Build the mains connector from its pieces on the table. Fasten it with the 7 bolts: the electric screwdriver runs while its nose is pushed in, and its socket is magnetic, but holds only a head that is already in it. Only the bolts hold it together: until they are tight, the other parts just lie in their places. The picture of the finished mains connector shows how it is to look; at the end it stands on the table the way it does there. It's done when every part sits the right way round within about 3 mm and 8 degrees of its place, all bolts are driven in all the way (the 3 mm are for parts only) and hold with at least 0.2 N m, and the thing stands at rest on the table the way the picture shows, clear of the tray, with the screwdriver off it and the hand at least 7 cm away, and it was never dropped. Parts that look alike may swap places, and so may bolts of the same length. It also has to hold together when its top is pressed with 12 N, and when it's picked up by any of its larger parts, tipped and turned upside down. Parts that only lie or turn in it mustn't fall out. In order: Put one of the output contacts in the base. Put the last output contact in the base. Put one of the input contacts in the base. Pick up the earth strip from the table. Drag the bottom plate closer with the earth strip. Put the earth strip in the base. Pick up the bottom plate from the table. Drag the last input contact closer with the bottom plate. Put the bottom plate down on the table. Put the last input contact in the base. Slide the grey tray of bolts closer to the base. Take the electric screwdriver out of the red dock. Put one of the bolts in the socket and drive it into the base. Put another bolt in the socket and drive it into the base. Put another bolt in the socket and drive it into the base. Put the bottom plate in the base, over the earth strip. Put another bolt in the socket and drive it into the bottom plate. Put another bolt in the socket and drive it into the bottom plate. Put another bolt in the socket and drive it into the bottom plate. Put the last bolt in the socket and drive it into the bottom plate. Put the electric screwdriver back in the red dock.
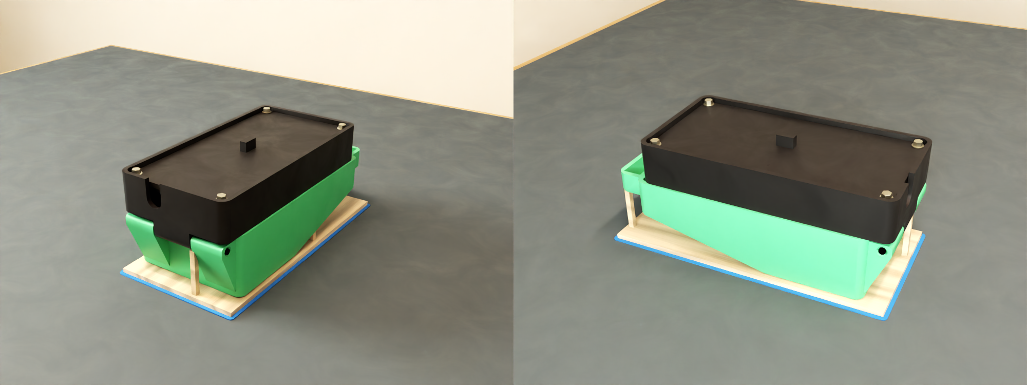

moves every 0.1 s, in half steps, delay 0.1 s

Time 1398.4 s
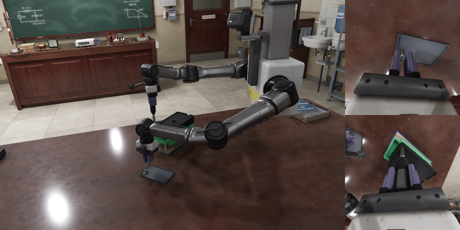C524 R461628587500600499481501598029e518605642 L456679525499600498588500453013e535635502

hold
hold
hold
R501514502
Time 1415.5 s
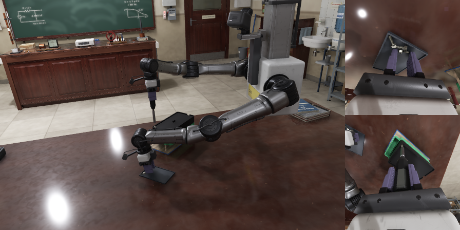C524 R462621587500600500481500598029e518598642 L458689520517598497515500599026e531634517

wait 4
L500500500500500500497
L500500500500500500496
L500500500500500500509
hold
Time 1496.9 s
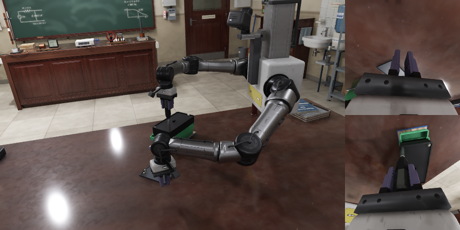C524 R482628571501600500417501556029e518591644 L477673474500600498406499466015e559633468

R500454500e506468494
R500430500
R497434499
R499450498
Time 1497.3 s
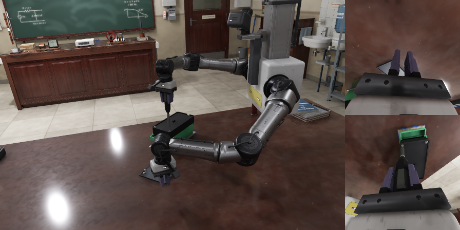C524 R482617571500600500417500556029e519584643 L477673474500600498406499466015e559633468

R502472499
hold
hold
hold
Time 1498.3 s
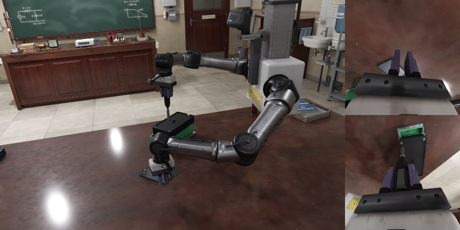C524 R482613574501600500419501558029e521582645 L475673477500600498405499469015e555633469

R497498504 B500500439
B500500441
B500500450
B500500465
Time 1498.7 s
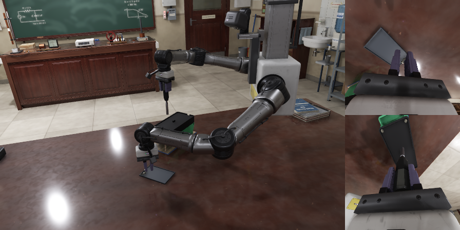C524 R481613602500600500431500572029e534583665 L455673508500600499401500487015e532633486

B500500483
hold
hold
hold
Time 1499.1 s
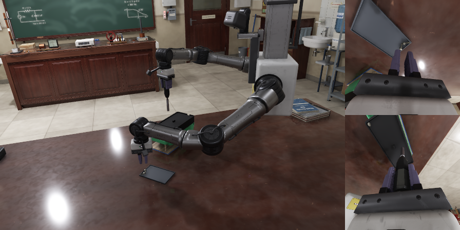C524 R481613609500600500435501576029e536583667 L451673516500600498400499492015e528633489

hold
hold
hold
hold
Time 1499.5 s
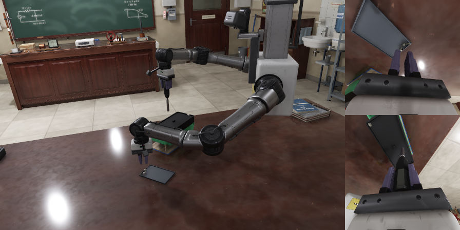C524 R481613608500600500434500575029e536582667 L452673515499600498400499492015e529633489

hold
hold
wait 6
L500506500
L500514500
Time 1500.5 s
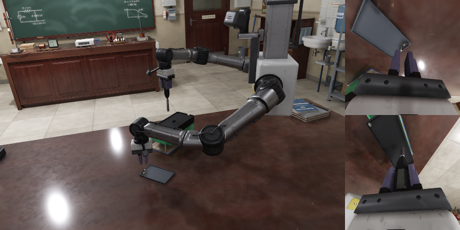C524 R481613608500600500434500575029e536582667 L452673515499600498400499492015e529633489

L501522502
L501526502
L500524500
L497516499
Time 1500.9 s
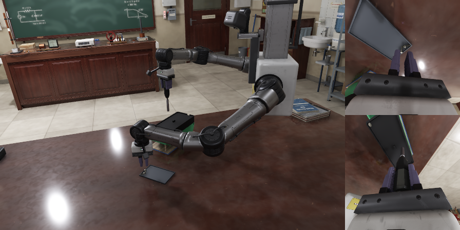C524 R481613608500600500434500575029e536582667 L452678516500600498400500492015e529635489

hold
hold
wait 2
L500500500
hold
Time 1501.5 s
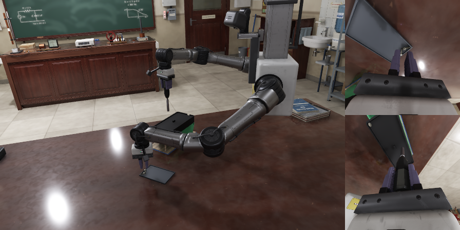C524 R481613608500600500434500575029e536582667 L452679515500600498400499492015e529635490

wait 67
L499500503501498502500
L499502507502494503500
L500502512506486506500
L497506520509478509500
L496508525511472512500
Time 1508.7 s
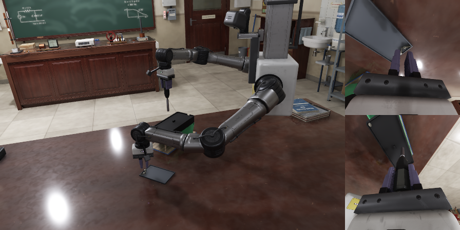C524 R481613608500600500434500575029e536582667 L451679517496600501401496484015e530637489

L496506530513468515500
L497508527512470514500
L497514523511474512500
L495520519509482509500
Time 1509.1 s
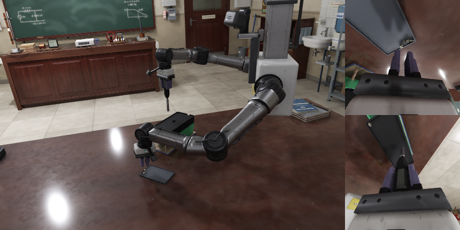C524 R481613608500600500434501575029e536582667 L451681522486599508407490465015e532640488

L495522512505490504500
L496518505
L498510501
hold
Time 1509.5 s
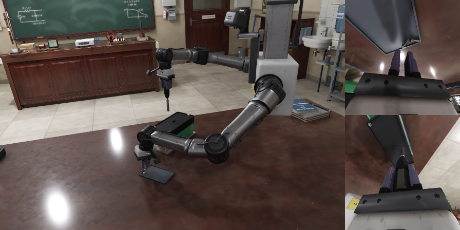C524 R481613608500600500434500575029e536582667 L450685525481598510411488456015e534643489

hold
L498500501
hold
hold
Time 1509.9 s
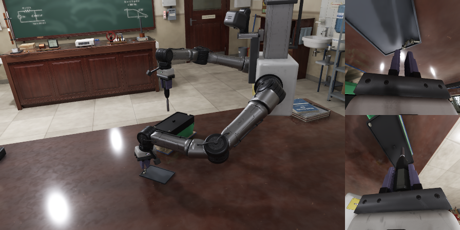C524 R481613608500600500434500575029e536582667 L450686525481598510411488457015e534643489

hold
L500500500
L500502500
L498506501
L497510502
L497510504
L498510501
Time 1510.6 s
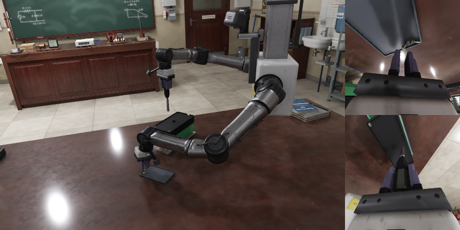C524 R481613608500600500434500575029e536582667 L449687525481598510411488457015e533644490

L498510501
L498508501
L498504501
hold
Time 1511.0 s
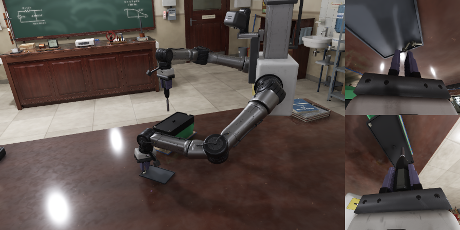C524 R481613608500600500434500575029e536582667 L449689526482598510411488457015e533645490

hold
L500500500
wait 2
L500500500500500500497
L500500500500500500496
L500500500500500500509
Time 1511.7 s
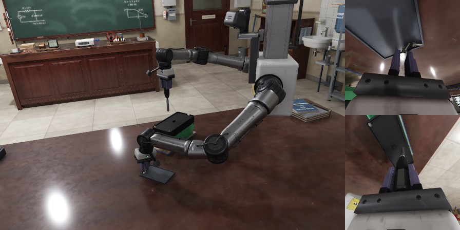C524 R481613608500600500434500575029e536582667 L449689526481598510411488457015e533645490

hold
L498500501500500500497
L498500501500500500497
hold
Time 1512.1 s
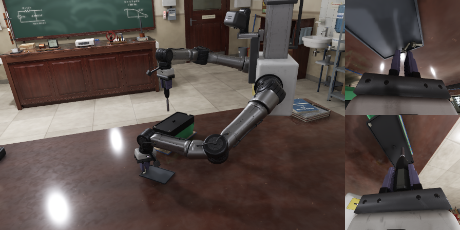C524 R481613608500600500434500575029e536582667 L449689526481598510411488457014e533645490

hold
L500498500500500500509
L500498500500500500497
L499500498500500500497
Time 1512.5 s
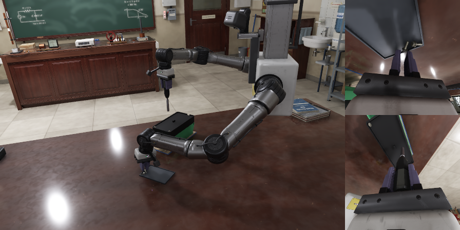C524 R481613608500600500434500575029e536582667 L449689526481598510411488457013e533645491

L500500500
hold
L500500500500500500497
hold
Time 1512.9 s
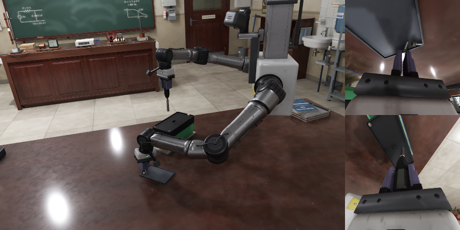C524 R481613608500600500434500575029e536582667 L449689526482598510411488457009e533645491

hold
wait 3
L500498500
L503496501
L512494500
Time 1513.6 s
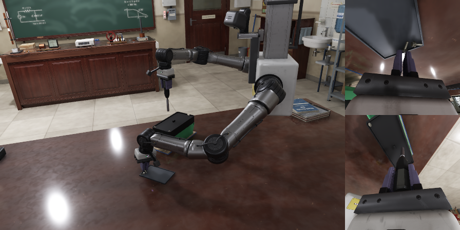C524 R481613608500600500434500575029e536582667 L449689526482598510411488457007e533645490

L521496500
L531498499
L542500502
L538502502
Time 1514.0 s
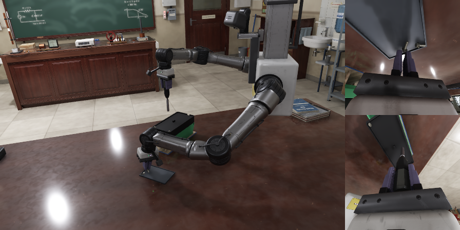C524 R481613608500600500434501575029e536582667 L453688526481598510411487457007e536645487

L526504501500500500507
L512502500
hold
hold
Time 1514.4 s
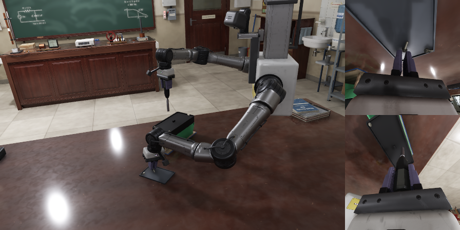C524 R481613608500600500434501575029e536583667 L459689526481598510411487457012e540646483

hold
L500496500
L502488499
L503476494499506498500
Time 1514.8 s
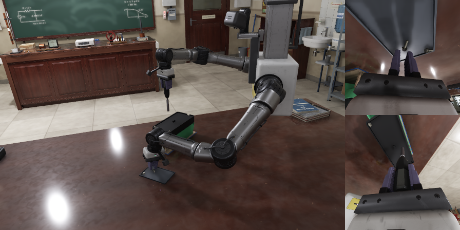C524 R481613608500600500434500575029e536582667 L460687526481598510411487457014e540646483

L504466486495512496500
L503464480491520491500
L501470474488528486500
L504478470487532485500
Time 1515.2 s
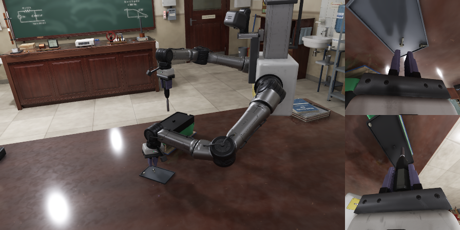C524 R481613608500600500434500575029e536582667 L460681523487599507406490467014e539643482

L506486469488532486500
L507492476489526488500
L505496481492518491500
L501498490494512494500
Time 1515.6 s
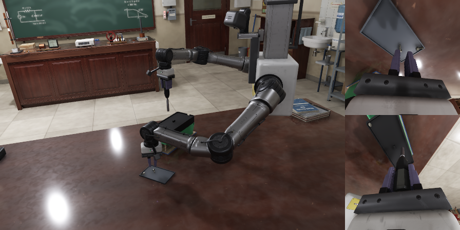C524 R481613608500600500434500575029e536582667 L462679517498600500401498489014e536638482

hold
hold
hold
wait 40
L502502499500494500500
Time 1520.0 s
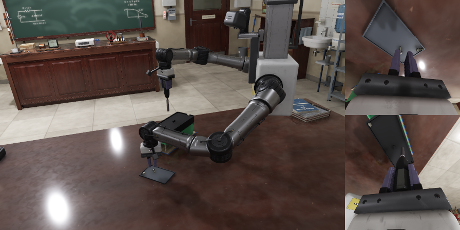C524 R481613608500600500434500575029e536582667 L462679516499600498400499492014e536638482

L504506500500488500503
L506512499500480500500
L508516498501470502497
L506518499501470502500
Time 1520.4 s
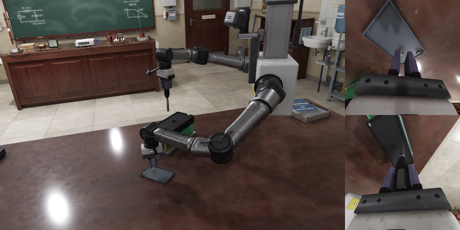C524 R481613608500600500434501575029e536582667 L463680516499600499402499480016e536639482

L506522499500476500497e505504497
L503526501500486500500
L502528499500494500500
L500528500
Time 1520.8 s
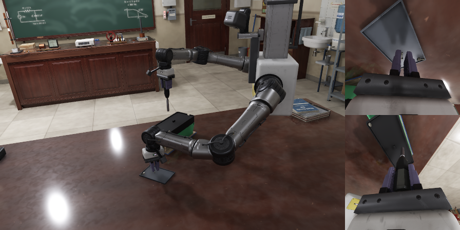C524 R481613608500600500434500575029e536582667 L464686516499600499406498466014e538641482

L500526500500500500497
L500520500
L500512500
L499506498500500500509
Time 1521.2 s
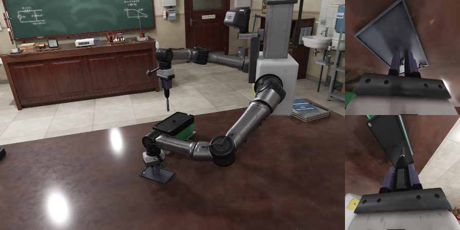C524 R481613608500600500434500575029e536582667 L464690516499600499406498466011e539643482

hold
L498500501
L498500501500500500497
L500500500500500500497
